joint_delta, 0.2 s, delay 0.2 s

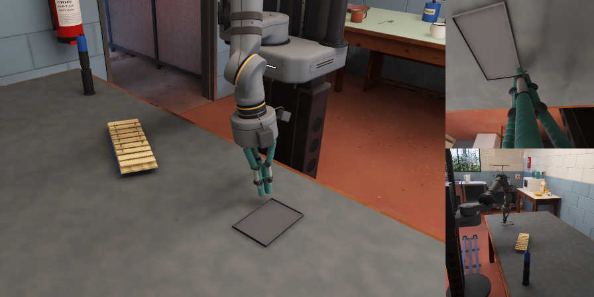R joints -8 -38 49 111 26 24 -23, 432 323 44, -11 16 -98, 53 -82 -19, 5. Torso joints 761. Base. Camera 1083 824 612, -62 -61 -49, -71 71 1

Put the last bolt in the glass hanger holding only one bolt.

R563505543385360709120495
